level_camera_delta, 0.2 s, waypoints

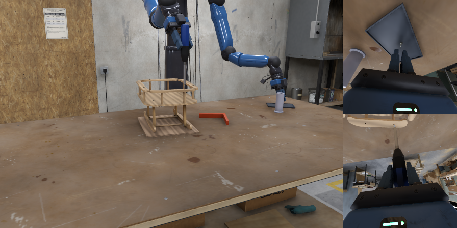R 52 42 1165, 30 78 -55, 88 0 47, 36. L 643 369 1657, 22 94 -26, 77 0 64, 10. Base. Camera 406, 0 26 96, 100 0 0

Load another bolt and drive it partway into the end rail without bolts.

R500498500500500500464 L500500500500501500500 B500500499
